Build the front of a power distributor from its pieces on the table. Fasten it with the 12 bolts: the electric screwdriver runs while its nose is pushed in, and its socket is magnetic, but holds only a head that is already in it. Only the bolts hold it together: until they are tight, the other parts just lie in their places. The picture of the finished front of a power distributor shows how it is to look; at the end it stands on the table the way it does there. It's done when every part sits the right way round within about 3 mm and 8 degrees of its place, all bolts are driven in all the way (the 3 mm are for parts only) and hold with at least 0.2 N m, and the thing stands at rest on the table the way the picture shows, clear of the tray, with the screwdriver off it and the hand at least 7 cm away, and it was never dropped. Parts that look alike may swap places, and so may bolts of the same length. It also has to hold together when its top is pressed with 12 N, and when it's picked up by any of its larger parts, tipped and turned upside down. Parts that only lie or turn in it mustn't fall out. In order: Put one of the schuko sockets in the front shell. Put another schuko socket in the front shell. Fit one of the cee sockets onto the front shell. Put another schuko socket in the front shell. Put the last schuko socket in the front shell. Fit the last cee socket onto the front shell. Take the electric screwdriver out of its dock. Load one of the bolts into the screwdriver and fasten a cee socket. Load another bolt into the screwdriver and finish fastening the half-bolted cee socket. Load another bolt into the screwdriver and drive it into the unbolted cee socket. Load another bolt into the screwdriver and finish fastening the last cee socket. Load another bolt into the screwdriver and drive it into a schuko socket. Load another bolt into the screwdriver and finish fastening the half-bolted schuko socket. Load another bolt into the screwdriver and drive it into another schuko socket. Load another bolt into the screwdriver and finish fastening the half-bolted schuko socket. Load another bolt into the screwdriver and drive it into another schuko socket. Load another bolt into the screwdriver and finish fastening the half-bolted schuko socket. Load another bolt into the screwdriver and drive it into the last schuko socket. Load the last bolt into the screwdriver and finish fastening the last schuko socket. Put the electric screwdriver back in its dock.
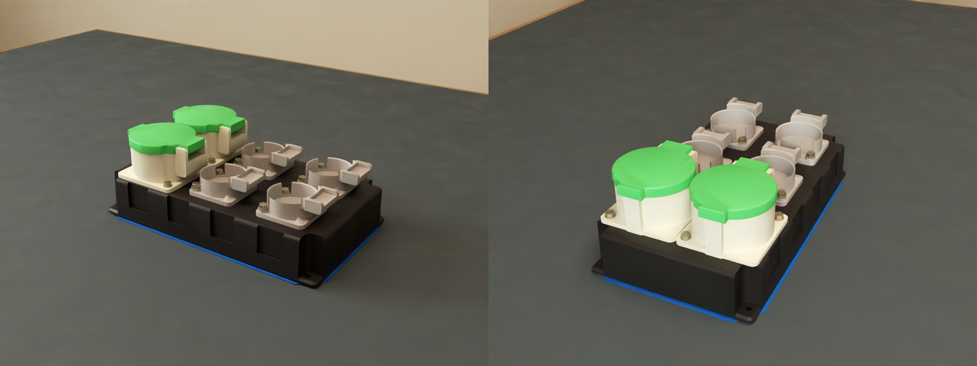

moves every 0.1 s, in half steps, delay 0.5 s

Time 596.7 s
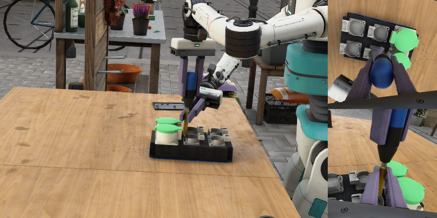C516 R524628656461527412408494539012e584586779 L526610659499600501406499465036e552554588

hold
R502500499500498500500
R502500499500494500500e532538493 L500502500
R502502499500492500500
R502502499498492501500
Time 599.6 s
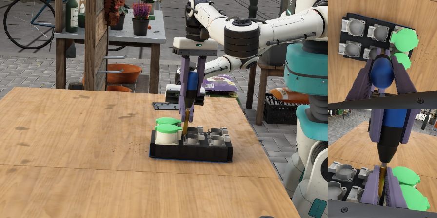C516 R526628656505526404400495493012e584595765 L526610659497600498407496465036e552553589

R502504504503486501500 L501502502
R501504502504490500500
R501504502
hold
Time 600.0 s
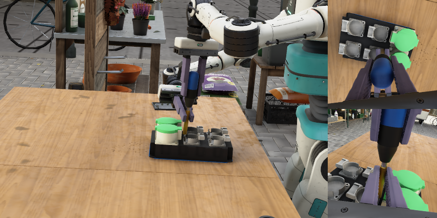C516 R527628656522526406403494475012e577590755 L527610660496600497407495465036e551553590

hold
hold
hold
hold
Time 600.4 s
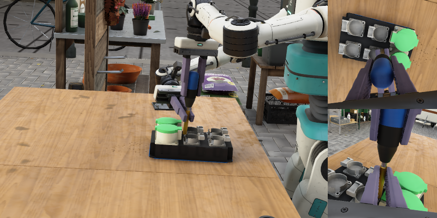C516 R528628657531526408406495467012e572586747 L527610660496600497407495464036e551553590

hold
hold
hold
hold
